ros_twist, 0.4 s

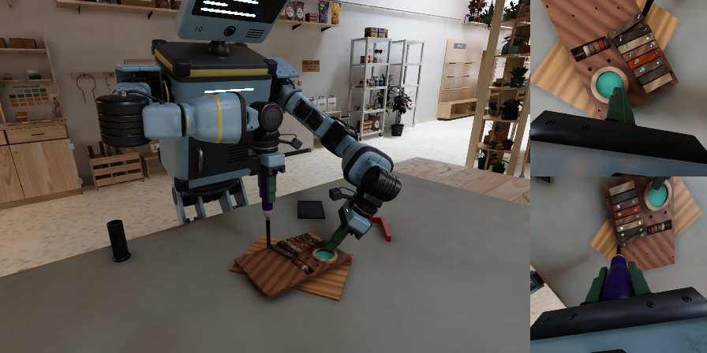R 407 -43 177, 0 0 -100, 100 -7 0, 34. L 533 73 44, -34 -41 -84, -76 64 0, 0. Base. Camera 1022 -445 472, -80 51 -31, 55 83 -3

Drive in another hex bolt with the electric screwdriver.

right_twist: {linear: {x: 0.006, y: 0.000, z: -0.001}, angular: {x: 0.00, y: 0.00, z: 0.00}}
right_gripper: {position: 0.020}
left_twist: {linear: {x: 0.000, y: 0.000, z: 0.000}, angular: {x: 0.00, y: 0.00, z: 0.00}}
left_gripper: {position: 0.000}
cmd_vel: {linear: {x: 0.000, y: 0.000}, angular: {z: 0.000}}
